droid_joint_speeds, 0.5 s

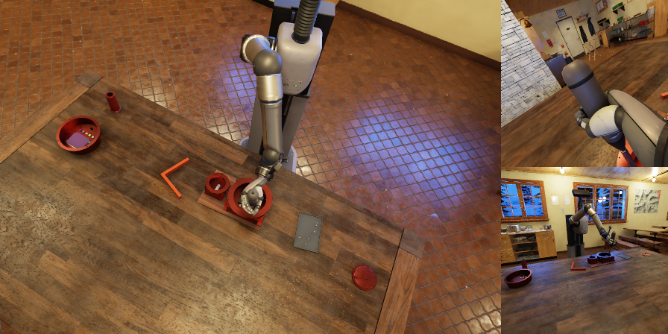R joints 126 -10 15 98 47 50 57, 644 -61 213, 86 35 -36, 32 -94 -15, 0, tips 13 41 100, 18 45 104, 3 46 104, -10 45 101. Torso joints 770. Base. Camera 1067 -117 1168, -52 1 -85, -14 99 10

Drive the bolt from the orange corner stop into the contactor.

[-0.25, -0.01, 0.00, -0.06, -0.10, 0.15, 0.12, 0.99, 0.000, 0.000, 0.000, 0.000, 0.000, 0.000, 0.000, 0.000, 0.000, 0.000, 0.000, 0.000, 0.001, 0.000, 0.000, 0.000]
